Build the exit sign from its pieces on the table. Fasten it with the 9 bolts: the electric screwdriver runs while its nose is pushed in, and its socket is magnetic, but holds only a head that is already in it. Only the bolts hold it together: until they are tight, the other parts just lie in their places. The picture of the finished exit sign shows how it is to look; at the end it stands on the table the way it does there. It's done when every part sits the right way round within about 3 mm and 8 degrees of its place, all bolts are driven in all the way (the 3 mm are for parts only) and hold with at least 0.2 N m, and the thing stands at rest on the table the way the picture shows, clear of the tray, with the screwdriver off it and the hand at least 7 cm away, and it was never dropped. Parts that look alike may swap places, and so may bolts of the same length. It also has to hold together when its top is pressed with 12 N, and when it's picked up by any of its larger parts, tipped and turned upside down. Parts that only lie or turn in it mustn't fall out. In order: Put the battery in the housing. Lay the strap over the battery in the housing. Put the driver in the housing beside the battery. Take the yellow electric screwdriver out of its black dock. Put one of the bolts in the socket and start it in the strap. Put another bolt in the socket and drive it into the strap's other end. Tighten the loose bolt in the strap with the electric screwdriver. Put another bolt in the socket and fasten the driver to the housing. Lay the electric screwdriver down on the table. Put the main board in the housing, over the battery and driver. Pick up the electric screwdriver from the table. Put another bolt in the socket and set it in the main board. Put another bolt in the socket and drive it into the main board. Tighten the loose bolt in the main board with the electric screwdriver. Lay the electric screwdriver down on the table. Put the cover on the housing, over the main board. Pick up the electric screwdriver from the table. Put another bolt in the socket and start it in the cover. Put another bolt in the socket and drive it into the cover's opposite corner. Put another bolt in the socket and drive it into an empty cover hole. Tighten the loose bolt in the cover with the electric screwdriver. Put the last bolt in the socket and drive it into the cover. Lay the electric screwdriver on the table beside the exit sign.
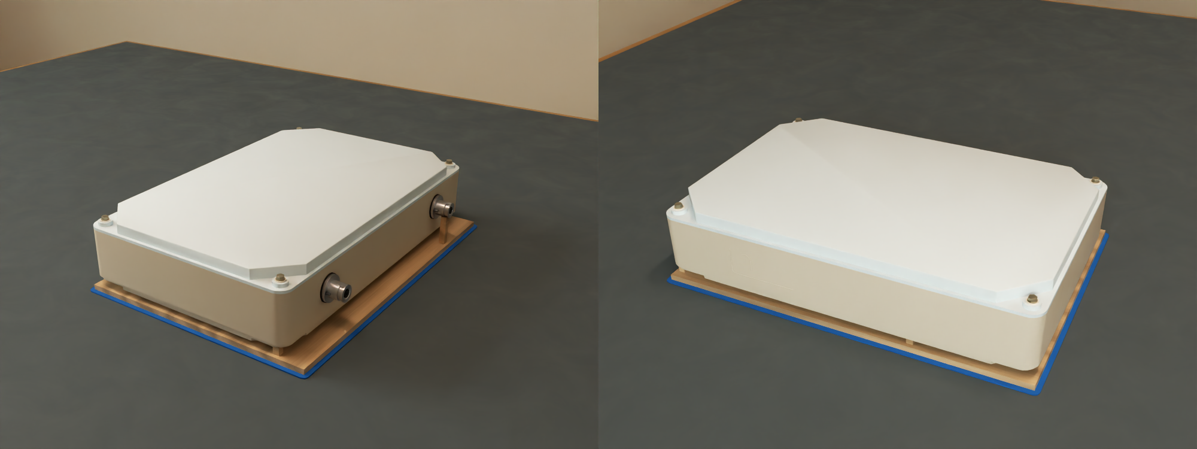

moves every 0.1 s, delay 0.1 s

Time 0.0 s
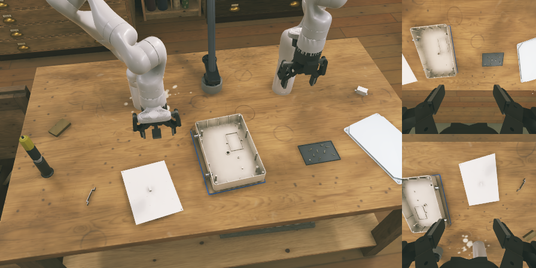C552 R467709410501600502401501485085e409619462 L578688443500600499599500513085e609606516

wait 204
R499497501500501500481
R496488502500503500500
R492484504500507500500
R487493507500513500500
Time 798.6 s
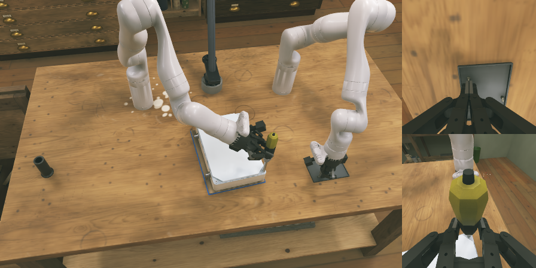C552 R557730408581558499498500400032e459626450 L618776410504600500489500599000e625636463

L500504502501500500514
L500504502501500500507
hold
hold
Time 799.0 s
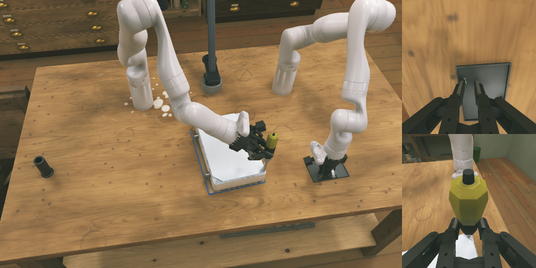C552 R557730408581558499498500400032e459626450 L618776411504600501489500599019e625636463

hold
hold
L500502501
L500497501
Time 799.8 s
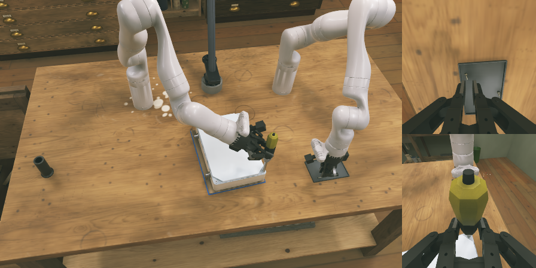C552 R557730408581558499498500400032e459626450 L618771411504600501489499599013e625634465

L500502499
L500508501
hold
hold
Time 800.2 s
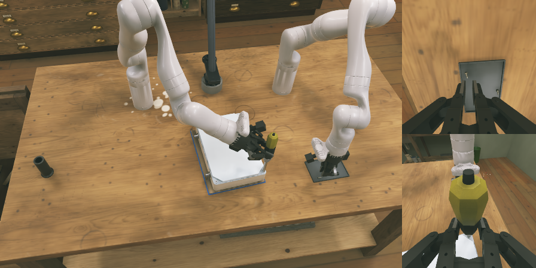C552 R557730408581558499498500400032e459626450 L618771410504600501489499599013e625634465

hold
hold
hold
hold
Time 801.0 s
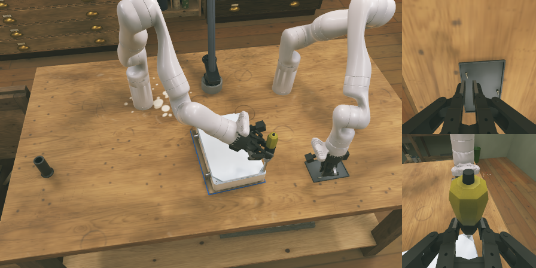C552 R557730408581558499498500400032e459626450 L618771410504600501489499599013e624634465

hold
hold
hold
hold
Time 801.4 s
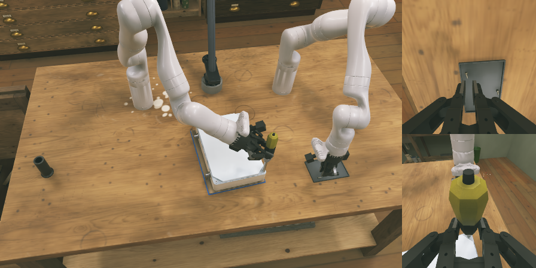C552 R557730408581558499498500400032e459626450 L618771410504600501489499599013e624634465

hold
hold
L500503499500497500497
L501507498500491500500
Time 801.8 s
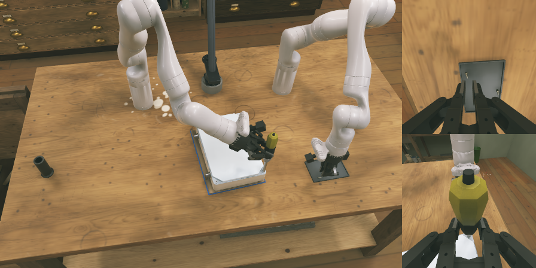C552 R557730408581558499498500400032e459626450 L618771410504600501489499599013e624634465

L500510498500488500500
L500510498500489500500
L499510498500493500500
L501509500500496500500
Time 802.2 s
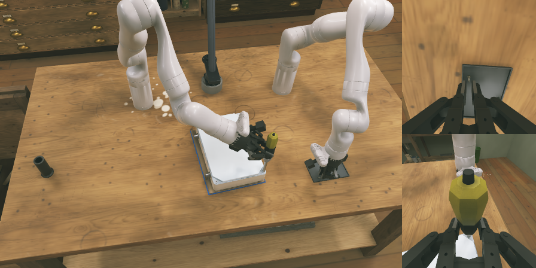C552 R557730408581558499498500400032e459626450 L618775409504600502474499597010e623635463

L501506500
L500504501
hold
L500504501
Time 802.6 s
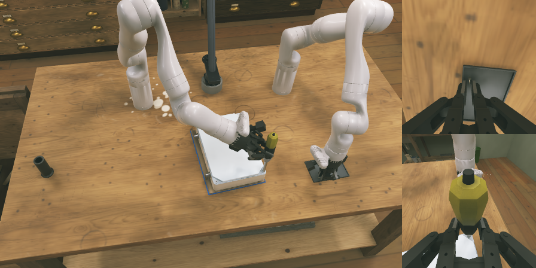C552 R557730408581558499498500400032e459626450 L618776409504600502472500596010e623637462

hold
L500504501501500500490
hold
hold
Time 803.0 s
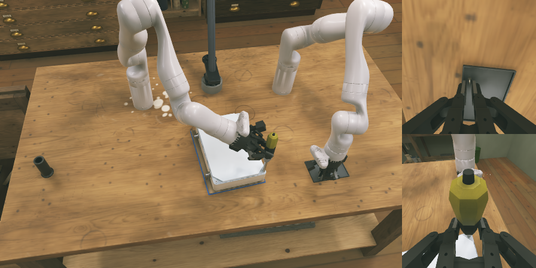C552 R557730408581558499498500400032e459626450 L618776409504600502472499596010e623637462

hold
hold
hold
L500500500500500500500
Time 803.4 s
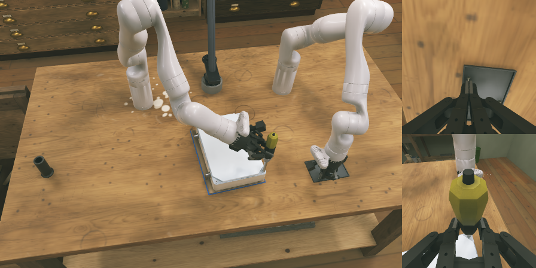C552 R557730408581558499498500400032e459626450 L618776409503600502472499596000e623637462

hold
hold
hold
hold
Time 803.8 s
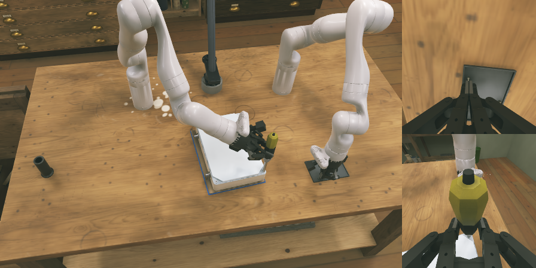C552 R557730408581558499498500400032e459626450 L618776409503600502472499596000e623637462

hold
hold
hold
hold
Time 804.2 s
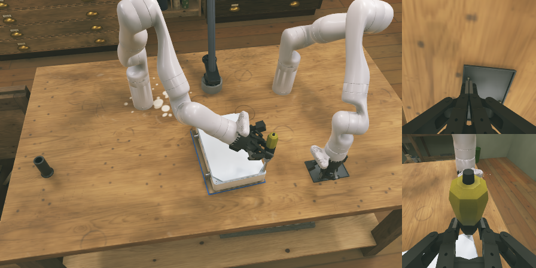C552 R557730408581558499498500400032e459626450 L618776409503600502472499596000e623637462

hold
hold
hold
hold
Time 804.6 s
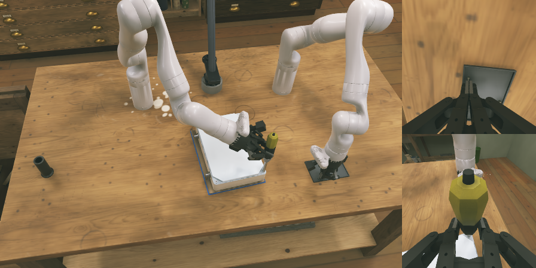C552 R557730408581558499498500400032e459626450 L618776409503600502472499596000e623637462

hold
hold
hold
hold
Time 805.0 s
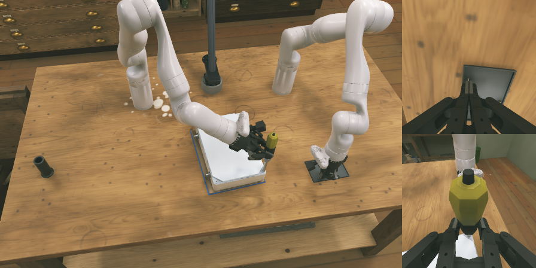C552 R557730408581558499498500400032e459626450 L618776409503600502472499596000e623637462

hold
hold
hold
hold
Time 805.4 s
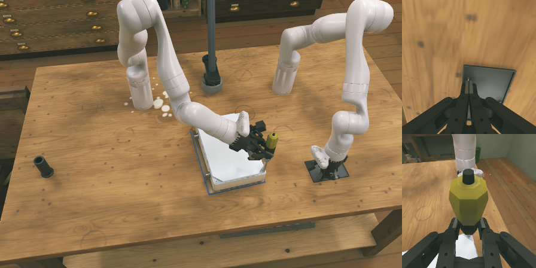C552 R557730408581558499498500400032e459626450 L618776409503600502472499596000e623637462

hold
hold
hold
hold
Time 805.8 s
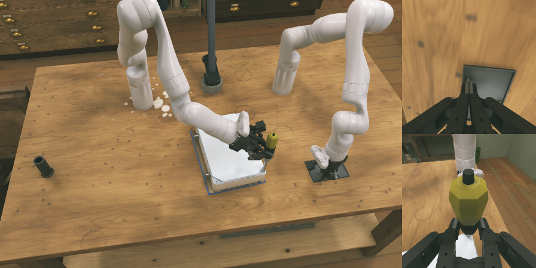C552 R557730408581558499498500400032e459626450 L618776409503600502472499596000e623637462

hold
hold
hold
hold
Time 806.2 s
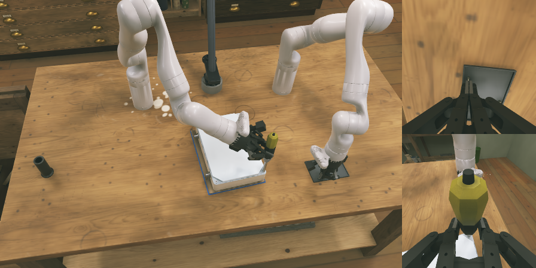C552 R557730408581558499498500400032e459626450 L618776409503600502472499596000e623637462

hold
hold
hold
hold
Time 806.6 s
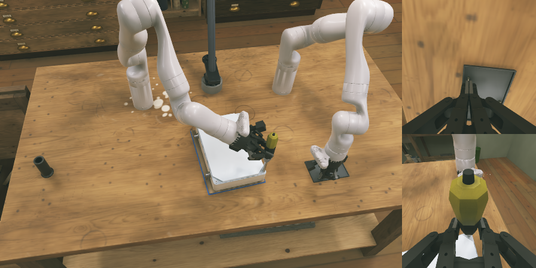C552 R557730408581558499498500400032e459626450 L618776409503600502472499596000e623637462

hold
hold
hold
hold
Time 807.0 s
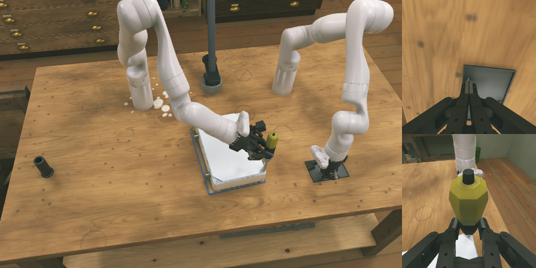C552 R557730408581558499498500400032e459626450 L618776409503600502472499596000e623637462

hold
hold
hold
hold
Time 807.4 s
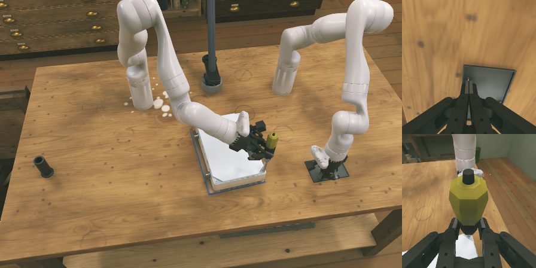C552 R557730408581558499498500400032e459626450 L618776409503600502472499596000e623637462

hold
hold
hold
hold
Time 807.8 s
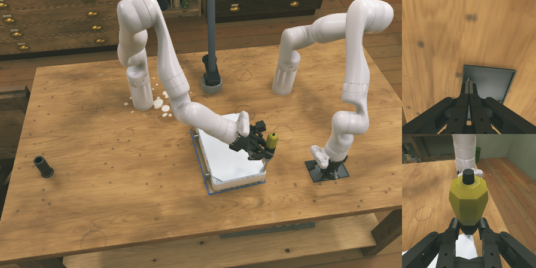C552 R557730408581558499498500400032e459626450 L618776409503600502472499596000e623637462

hold
hold
R499505500
R499502501
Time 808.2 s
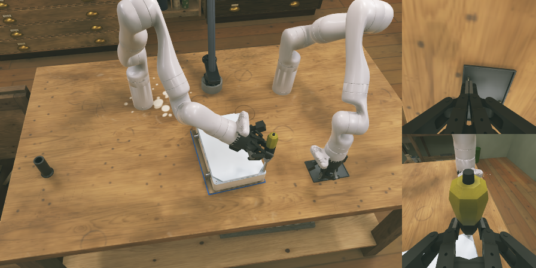C552 R557730408581558499498500400032e459626450 L618776409503600502472499596000e623637462

R498499501
R498490503500500500500
R500480507500499499500
R505475522500495495500
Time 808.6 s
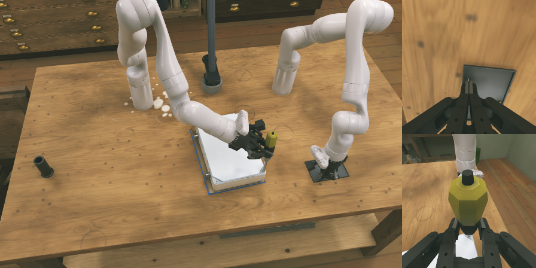C552 R557728409582557498498500400032e458625451 L618776409503600502472499596000e623637462

R511480537500491491500
R512492545500489489500
R512491545500488488500
R511491543501489489500
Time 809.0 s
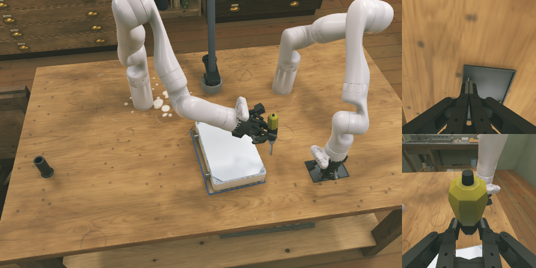C552 R561722424588547509511499401032e455624452 L618776409503600502472499596000e623637462

R509495537501491490500
R506500524501493493500
R504506514501496496500
R502506505
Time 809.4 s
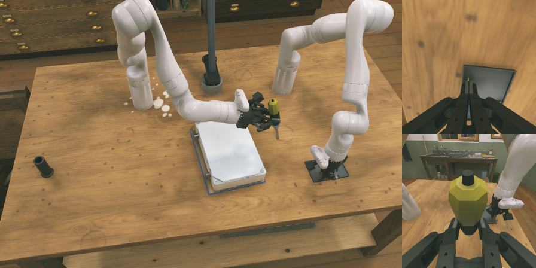C552 R565721437591536520523498403032e456627448 L618776409503600502472499596000e623637462

hold
R500499500
hold
hold
hold
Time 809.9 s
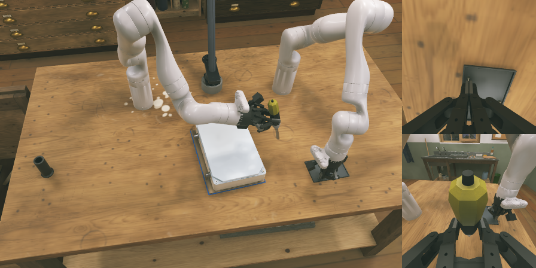C552 R565722438591536521523498403032e456629446 L618776409503600502472499596000e623637462

hold
hold
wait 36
L500501500500500500514
L500501500500500500509
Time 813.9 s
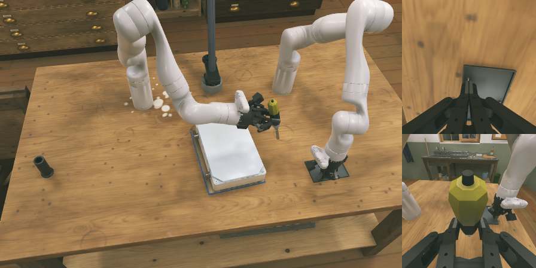C552 R565722438591536521523498403032e456629446 L618776409503600502472499596000e623637462

hold
hold
hold
hold
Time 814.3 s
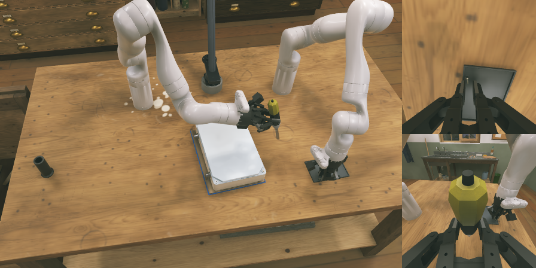C552 R565722438591536521523498403032e456629446 L618776409503600502472499596014e623637462

hold
L500501500500500500504
hold
hold
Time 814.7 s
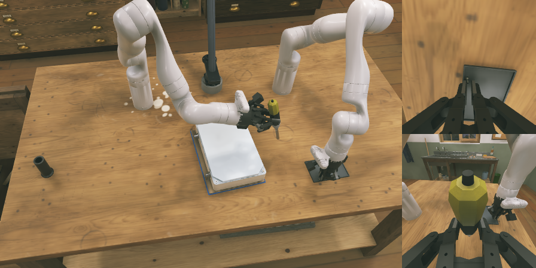C552 R565722438591536521523498403032e456629446 L618776409503600502472499596008e623637462

L500500500500500500506
L502494502500502500500
L505486504500505501500
L508483504499507502500
